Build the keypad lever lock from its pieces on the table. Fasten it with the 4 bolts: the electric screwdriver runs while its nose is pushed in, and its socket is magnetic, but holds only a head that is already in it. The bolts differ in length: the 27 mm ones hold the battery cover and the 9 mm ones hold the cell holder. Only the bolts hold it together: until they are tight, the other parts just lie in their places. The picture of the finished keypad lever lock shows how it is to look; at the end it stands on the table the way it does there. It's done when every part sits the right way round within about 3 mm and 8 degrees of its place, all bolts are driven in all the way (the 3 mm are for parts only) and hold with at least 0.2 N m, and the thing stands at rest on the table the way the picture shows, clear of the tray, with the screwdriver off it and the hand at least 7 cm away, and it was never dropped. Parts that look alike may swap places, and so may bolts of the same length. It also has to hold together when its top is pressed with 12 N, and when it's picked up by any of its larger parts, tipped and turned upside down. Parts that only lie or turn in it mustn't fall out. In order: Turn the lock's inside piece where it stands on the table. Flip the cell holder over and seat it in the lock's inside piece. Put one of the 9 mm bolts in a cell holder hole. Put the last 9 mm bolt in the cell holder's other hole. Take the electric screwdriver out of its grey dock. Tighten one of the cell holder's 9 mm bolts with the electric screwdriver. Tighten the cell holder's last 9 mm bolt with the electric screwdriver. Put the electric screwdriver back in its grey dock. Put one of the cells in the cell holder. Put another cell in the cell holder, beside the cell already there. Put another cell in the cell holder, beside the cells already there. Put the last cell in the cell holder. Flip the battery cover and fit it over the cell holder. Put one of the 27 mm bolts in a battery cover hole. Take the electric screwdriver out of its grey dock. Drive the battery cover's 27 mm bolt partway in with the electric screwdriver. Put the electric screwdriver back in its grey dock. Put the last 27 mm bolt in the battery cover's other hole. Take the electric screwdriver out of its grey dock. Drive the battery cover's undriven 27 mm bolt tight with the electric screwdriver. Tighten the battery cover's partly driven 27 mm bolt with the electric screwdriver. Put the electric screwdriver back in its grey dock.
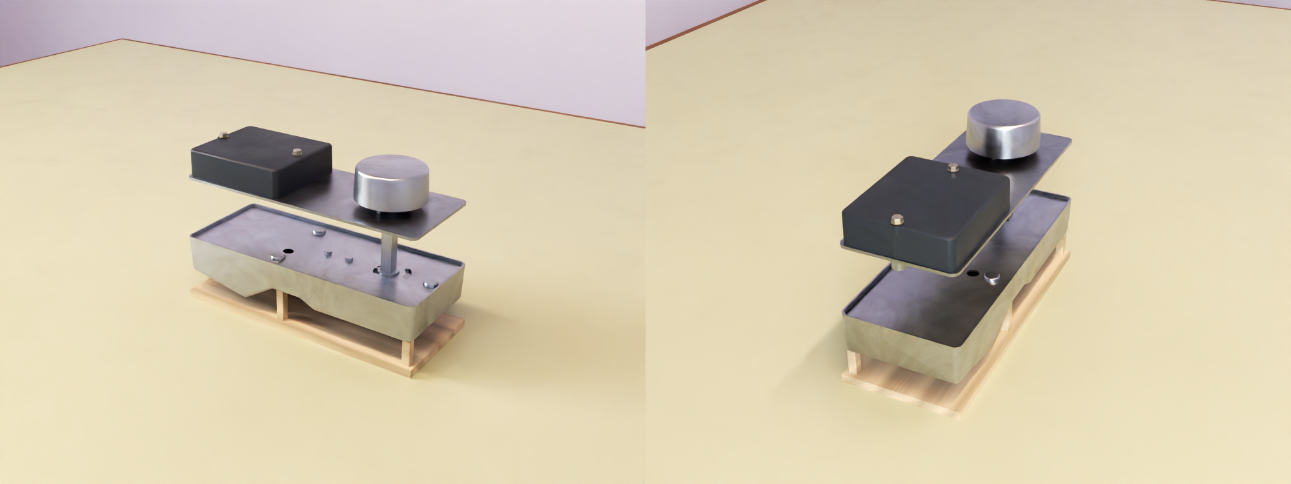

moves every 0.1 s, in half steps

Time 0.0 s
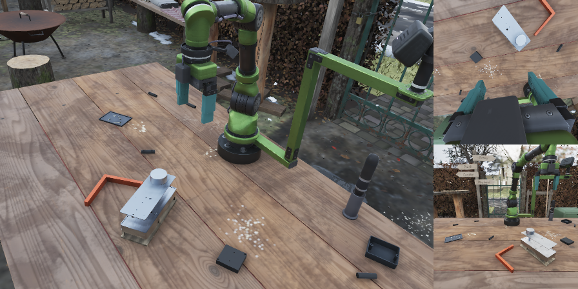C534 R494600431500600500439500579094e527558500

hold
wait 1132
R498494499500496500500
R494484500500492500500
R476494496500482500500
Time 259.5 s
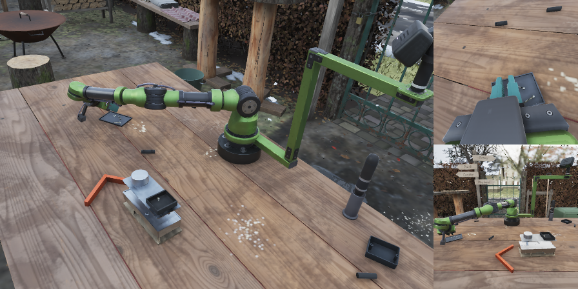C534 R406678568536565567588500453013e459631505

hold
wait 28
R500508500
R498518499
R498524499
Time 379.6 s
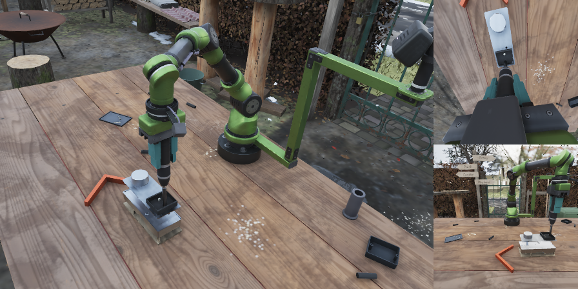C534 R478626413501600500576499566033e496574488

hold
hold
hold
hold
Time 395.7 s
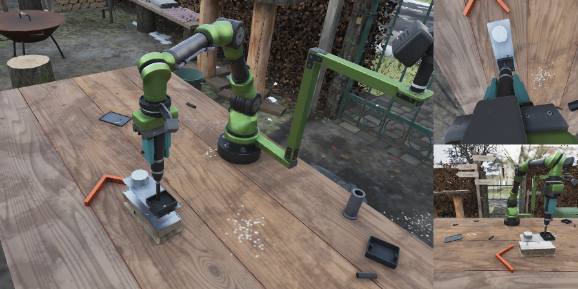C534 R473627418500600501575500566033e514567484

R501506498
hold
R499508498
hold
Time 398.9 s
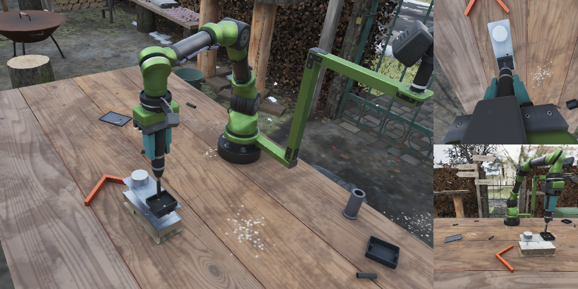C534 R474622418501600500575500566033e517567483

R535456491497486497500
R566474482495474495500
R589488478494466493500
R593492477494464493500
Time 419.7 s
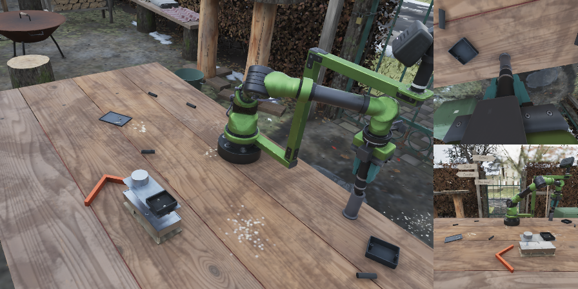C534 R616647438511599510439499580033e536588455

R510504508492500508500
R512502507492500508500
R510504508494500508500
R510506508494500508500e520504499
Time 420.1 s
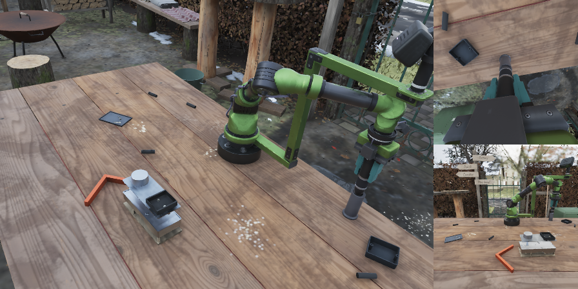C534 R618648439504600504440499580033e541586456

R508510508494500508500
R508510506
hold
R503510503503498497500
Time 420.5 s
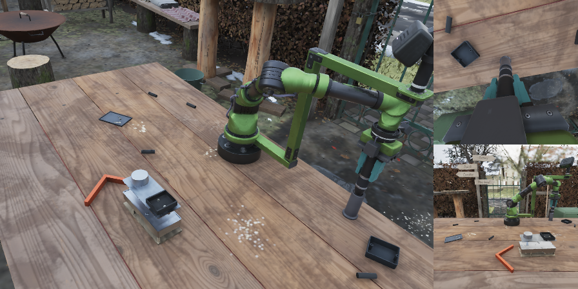C534 R619648440498600500440499580033e545585457

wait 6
R503508503
R503506503
R503504503
hold
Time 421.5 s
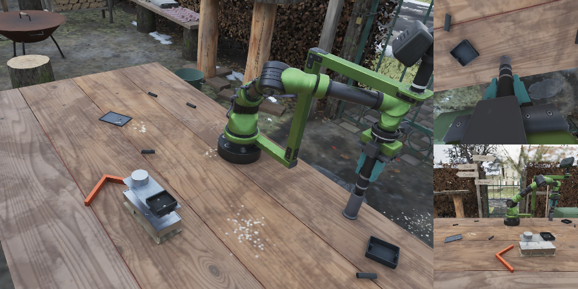C534 R620649440499600501439499580033e544586457

hold
R500500500
R500502500
R500504500
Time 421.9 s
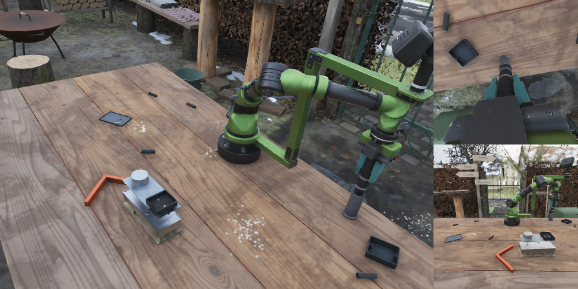C534 R620649440500600501439499580033e544586456

hold
hold
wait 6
R500500500500500500535
R500498500
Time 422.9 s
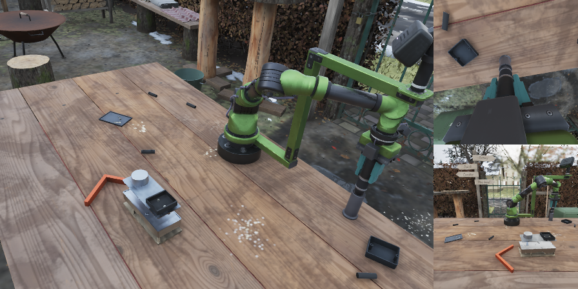C534 R620650440500600501439499580033e544586456

R498494499500500500537
R490490492503500497500
R482492486506500492500
R476496482509500487500
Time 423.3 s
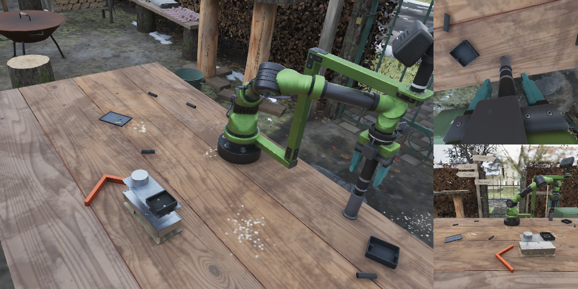C534 R618648439503600503439499580070e541586456

R471498479512500484500
R464498475512500484500
R459498472511500487500
R454494469509500489500
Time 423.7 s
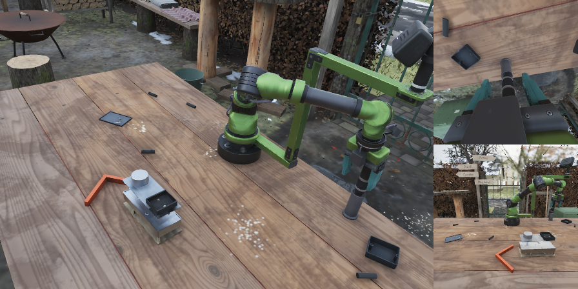C534 R610648433514598512439499579070e529589454

R451490466508500492500
R449490464507500494500e457510501
R450490468505500495500
R460492474503500495500
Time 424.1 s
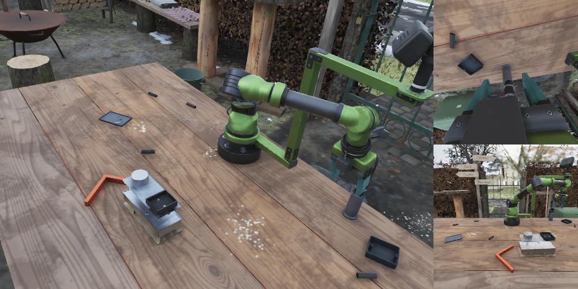C534 R599645426520597517439499579070e520591454

R472494483
R487498491502500499500
hold
R500500500500500500500
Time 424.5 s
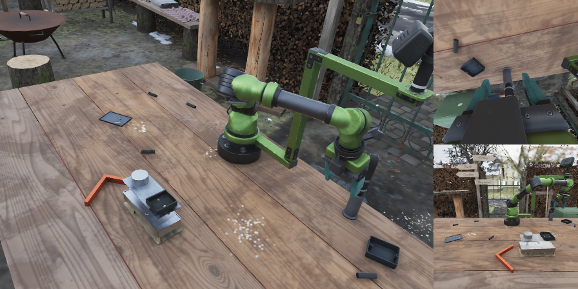C534 R596645424521596518439499579070e518591455

hold
hold
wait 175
R496498501500498500500
R485490500500492500500
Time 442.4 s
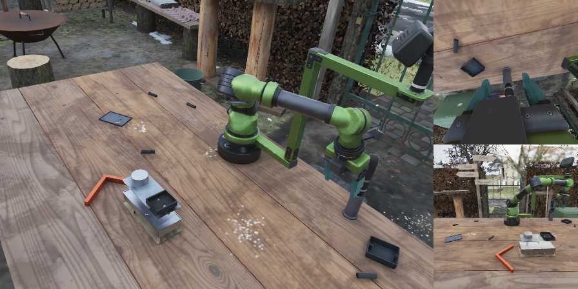C534 R595645424521596518439499579070e518591455

R467482501500486500500
R438482502501482498500e460494519
R416486504502482499500
R404492506502482499500
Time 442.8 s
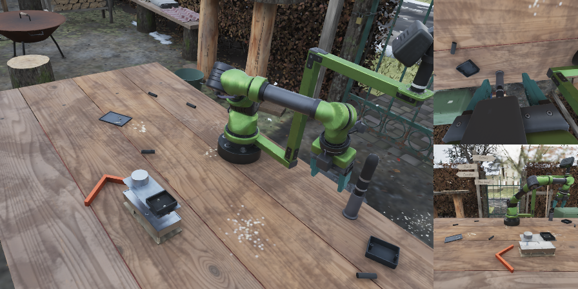C534 R583641424520596520430499571070e510589459

R401496510502482499503e438494538
R400506515502484499500
R403514518502484499500
R404520520501486502496e444502544
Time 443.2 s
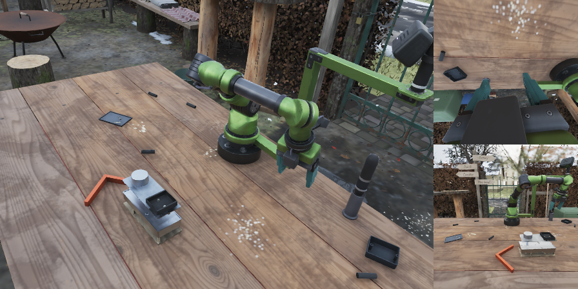C534 R562642427518595524421500562073e496588469

R405522524501486502500
R406526528502486499500
R408530529502486499494e452508551
R411532533502488501500
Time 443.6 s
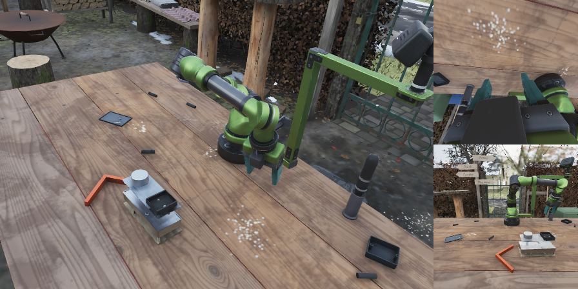C534 R541648433516595525415500553067e485589480

R412534534501488502500
R412534536500488500500e461508556
R415534540502488499500
R417534544502488501500
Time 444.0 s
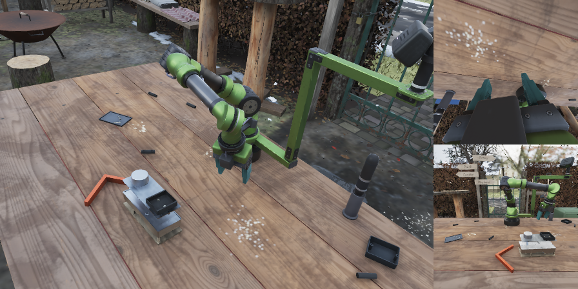C534 R522655441514595527411500545067e476591492

R415536544501486502503e475506559
R418534547501486502500
R420532549502488499497
R423532550502488499500e487506559
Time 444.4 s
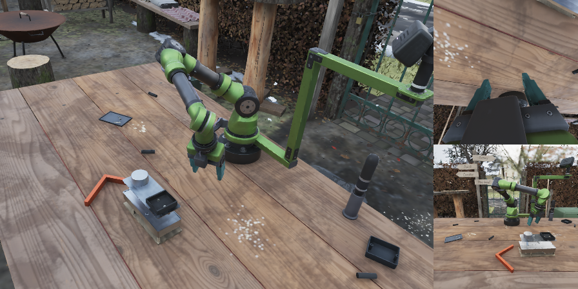C534 R504663451511595529407500536070e472591506

R424532554502488501500
R424530556502486501500e494502560
R425526558501486502495
R428524563500486500500
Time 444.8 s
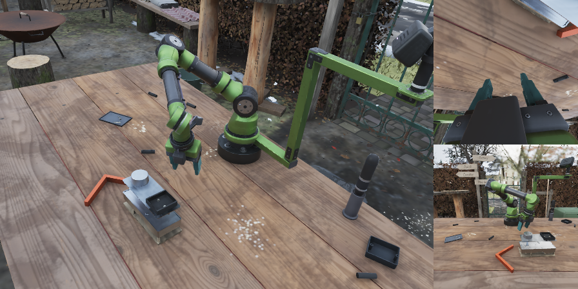C534 R487669463508595530404500527063e470592519

R429520565502486499500e508496560
R429516567502486501500
R432512570502486501500e516492558
R435508574502484501500
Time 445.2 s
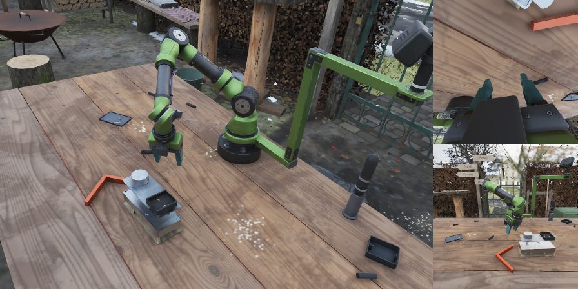C534 R472673478505595532401500516063e473591532

R436508576502484499500e535470544
R440508577502482499500e559432511
R441508574501482502500e570418483
R447510571501482502500e556438478
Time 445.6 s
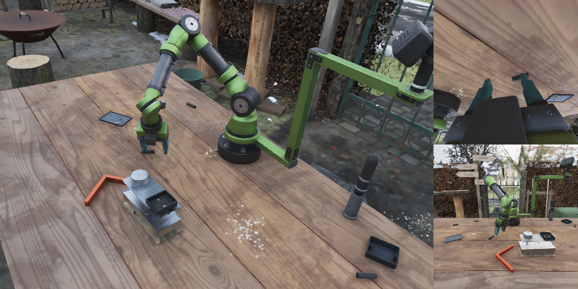C534 R460675493502594533400500505063e484579536

R455514562502480501500e535464484
R470514543502482501500e519480486
R484514525500486500500e509490487
R492508510500492500500
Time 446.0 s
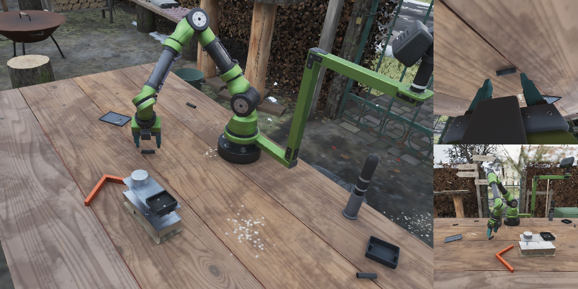C534 R451678505496594533400500490063e489574533

hold
hold
R500500500
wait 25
R500502500
R499516496500498500500e493502489
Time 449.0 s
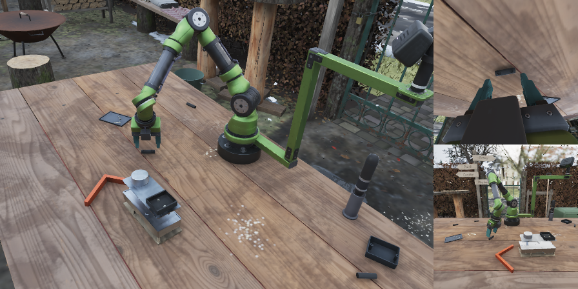C534 R451679505496594533401500489063e489574533

R500530494e486506479
R501532496
R501526498e488508485
R499516498
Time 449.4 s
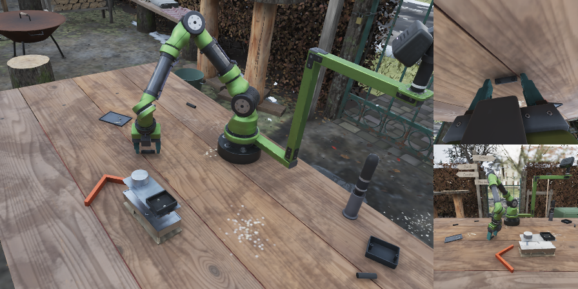C534 R451685504496594533401500488063e486575529

hold
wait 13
R500500500500500500460
R500500500500500500460
R500500500500500500460
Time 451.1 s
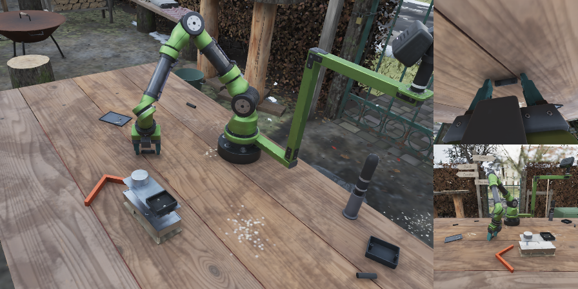C534 R451685504496594533401500488062e485576529

hold
R500500500500500500460
R500500500500500500490
R500500500500500500490
R500500500500500500490
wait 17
R499490498500502500500e511490493
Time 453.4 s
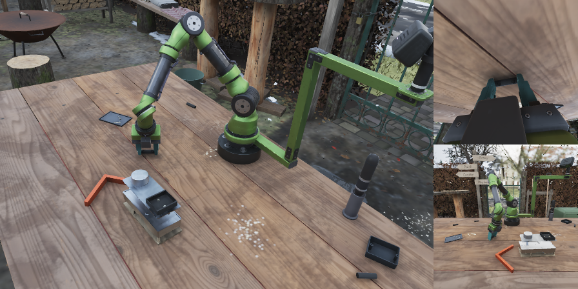C534 R451685504496594533401500489048e485576529

R501478496498506501500e521480486
R508474485494516500500e526476482
R519480470492526500500
R525486456490530501500e516486481
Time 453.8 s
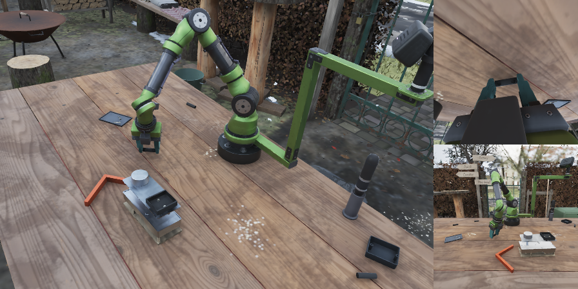C534 R454681499500596529400499503048e490572525

R531488448488532501500
R534492441488534501500
R535496439488532501500
R536498436488532501500
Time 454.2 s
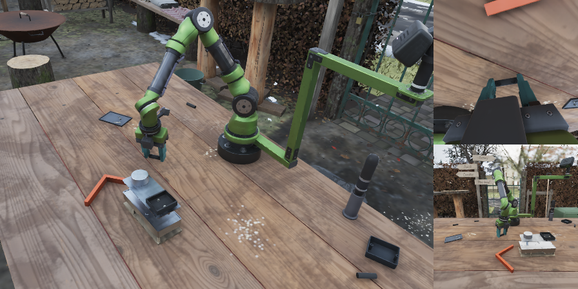C534 R461679486505598520404499527048e492570521

R536498434488532503500
R536500434488532503500
R535502437489532505500e500500484
R533504439489532505500
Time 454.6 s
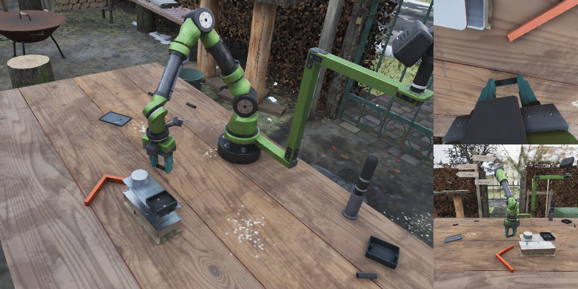C534 R469679472505599511413499550048e492569517

R533506439489532505500
R530510444489532507500
R526512451489534507500
R518512466491528506500
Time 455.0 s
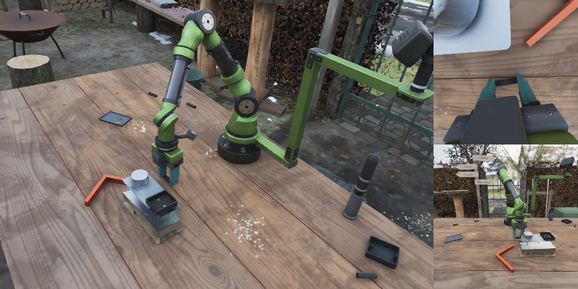C534 R475681462502600503426500568048e493569511

R509512479493522506500
R506512490497514503500
R503512497
R500512500
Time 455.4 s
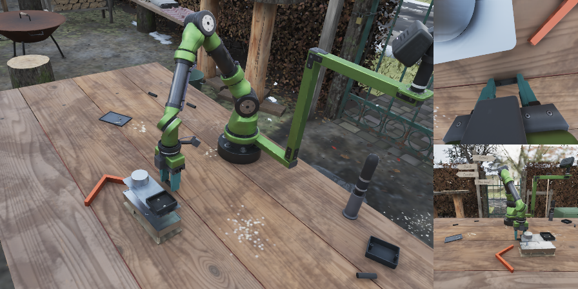C534 R476684459500600500434500575048e493569509

R500510500
R500506500
hold
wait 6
R500502500501500502514
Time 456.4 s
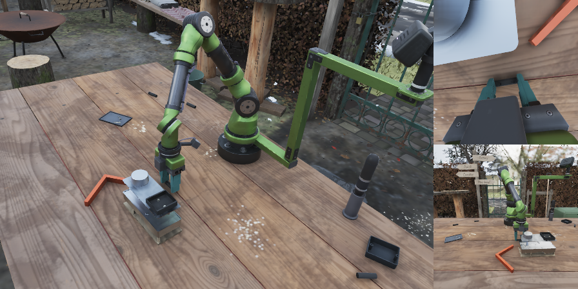C534 R476685459500600500434500575048e492570508

R500502500501500502508
R500502500500500500500
hold
hold
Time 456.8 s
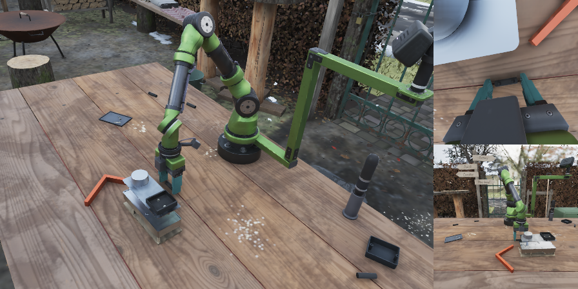C534 R476685459500600501434499575062e492570508

hold
hold
R500500500500500500504
hold
